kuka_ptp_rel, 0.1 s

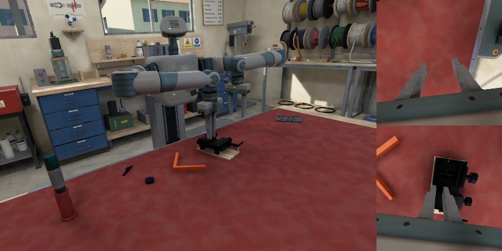R joints 95 33 -95 115 -88 87 68, 531 -119 85, 0 -1 -100, -24 97 -1, 16. L joints 97 39 -92 132 -85 88 17, 442 144 109, 0 0 -100, -97 -24 0, 62. Torso joints 582. Base. Camera 1245 -705 481, -79 51 -35, 56 82 -7

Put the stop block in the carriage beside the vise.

R: GRIP(0.0)
